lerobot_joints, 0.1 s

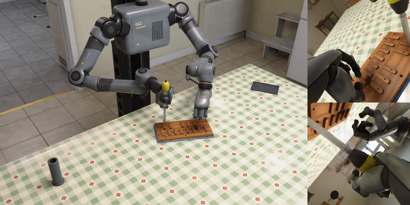R joints 6 46 -39 120 -46 -45 -5, 580 -196 185, 84 -54 -4, 54 84 -4, 0, tips 38 57 105, 24 36 71, 6 36 70, -12 32 64. L joints 41 21 -43 92 38 -68 11, 613 -28 69, 0 0 -100, -72 69 0, 1, tips 17 -34 107, 25 -59 109, 6 -44 75, -13 -40 66. Torso joints 599. Base. Camera 1553 -823 950, -72 42 -55, 52 86 -2
{"right_j1.pos": 5.6, "right_j2.pos": 46.4, "right_j3.pos": -38.7, "right_j4.pos": 119.9, "right_j5.pos": -46.1, "right_j6.pos": -45.0, "right_j7.pos": -5.2, "right_grip.pos": 0, "right_thumb_x.pos": 37.9, "right_thumb_y.pos": 57.5, "right_thumb_z.pos": 105.2, "right_index_x.pos": 24.0, "right_index_y.pos": 36.4, "right_index_z.pos": 70.8, "right_middle_x.pos": 5.6, "right_middle_y.pos": 35.6, "right_middle_z.pos": 69.8, "right_ring_x.pos": -12.4, "right_ring_y.pos": 32.2, "right_ring_z.pos": 64.0, "left_j1.pos": 41.2, "left_j2.pos": 21.2, "left_j3.pos": -43.0, "left_j4.pos": 91.9, "left_j5.pos": 37.8, "left_j6.pos": -68.1, "left_j7.pos": 11.4, "left_grip.pos": 1, "left_thumb_x.pos": 17.0, "left_thumb_y.pos": -33.6, "left_thumb_z.pos": 107.3, "left_index_x.pos": 25.0, "left_index_y.pos": -58.8, "left_index_z.pos": 108.5, "left_middle_x.pos": 5.6, "left_middle_y.pos": -43.8, "left_middle_z.pos": 74.7, "left_ring_x.pos": -13.1, "left_ring_y.pos": -40.3, "left_ring_z.pos": 66.4, "t1.pos": 598.6, "forward.pos": 0.0, "left.pos": 0.0, "turn_left.pos": 0.0}

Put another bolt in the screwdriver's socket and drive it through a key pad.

{"right_j1.pos": 5.4, "right_j2.pos": 46.1, "right_j3.pos": -38.8, "right_j4.pos": 119.3, "right_j5.pos": -46.9, "right_j6.pos": -44.7, "right_j7.pos": -4.6, "right_grip.pos": 0, "right_thumb_x.pos": 37.0, "right_thumb_y.pos": 61.7, "right_thumb_z.pos": 103.2, "right_index_x.pos": 24.0, "right_index_y.pos": 43.5, "right_index_z.pos": 56.8, "right_middle_x.pos": 6.6, "right_middle_y.pos": 45.6, "right_middle_z.pos": 56.9, "right_ring_x.pos": -13.4, "right_ring_y.pos": 43.2, "right_ring_z.pos": 53.9, "left_j1.pos": 41.3, "left_j2.pos": 21.1, "left_j3.pos": -43.0, "left_j4.pos": 91.7, "left_j5.pos": 37.9, "left_j6.pos": -68.1, "left_j7.pos": 11.3, "left_grip.pos": 1, "left_thumb_x.pos": 17.4, "left_thumb_y.pos": -34.3, "left_thumb_z.pos": 107.3, "left_index_x.pos": 25.6, "left_index_y.pos": -58.8, "left_index_z.pos": 108.5, "left_middle_x.pos": 5.6, "left_middle_y.pos": -43.8, "left_middle_z.pos": 74.2, "left_ring_x.pos": -13.2, "left_ring_y.pos": -40.3, "left_ring_z.pos": 66.5, "t1.pos": 598.4, "forward.pos": 0.0, "left.pos": 0.0, "turn_left.pos": 0.0}
